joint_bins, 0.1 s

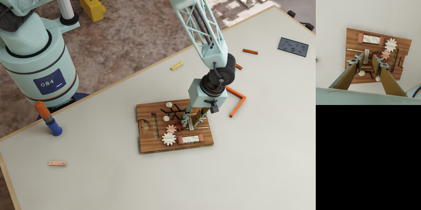R joints -37 54 96 -10 44 71, 654 427 55, -10 -22 -97, -42 -87 24, 36. Torso joints 155. Base. Camera 1094 -7 1103, -47 29 -83, 54 84 -1

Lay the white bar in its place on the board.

128 128 128 128 129 128 52 128 128 128 128
